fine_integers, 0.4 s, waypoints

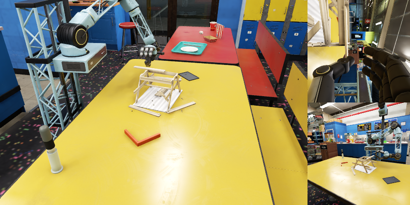R 463 179 205, -3 -100 4, -4 4 100, 21, tips 0 -23 176, 30 21 178, 0 21 178, -30 21 178. Base. Camera 729 -1325 729, -13 86 -49, 99 14 -1
46291,17914,20520,15341,-528,50,2082,0,-2317,17569,3034,2084,17800,0,2095,17799,-3034,2090,17790,0,0,0

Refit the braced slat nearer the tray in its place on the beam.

57324,13737,10606,15665,-1090,-1147,2417,0,-2495,17567,3034,2251,17799,0,2258,17799,-3034,2258,17788,3,5,-2
